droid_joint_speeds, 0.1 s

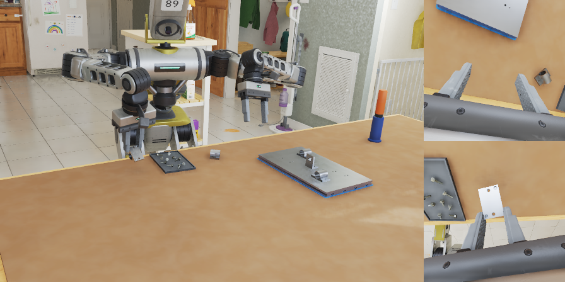R joints 101 28 -101 59 -70 105 13, 518 -217 834, -28 0 -96, 30 -95 -9, 29. L joints 77 61 -60 129 74 -93 81, 422 215 858, 44 -7 -89, 25 -95 20, 71. Torso joints 225. Base. Camera 1709 -435 1285, -88 34 -34, 34 94 4

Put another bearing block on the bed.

[-0.18, 0.33, 0.37, 0.25, 0.25, -0.36, -0.63, 0.83, -0.04, -0.23, 0.06, -0.36, 0.23, 0.36, -1.03, 0.60, 0.000, 0.000, 0.000, 0.00]
